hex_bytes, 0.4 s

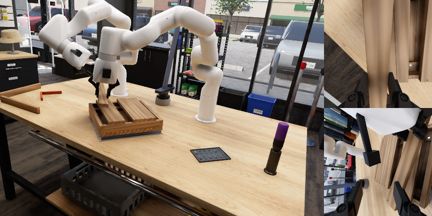R -311 242 1155, 85 53 -1, -48 76 -44, 58. L -238 322 1027, -12 99 0, 95 12 29, 37. Camera 522, 3 34 94, 100 -9 0

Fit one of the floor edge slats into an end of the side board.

6EE95362C6D370227C5B97EC78FA646BF7956A9FFF
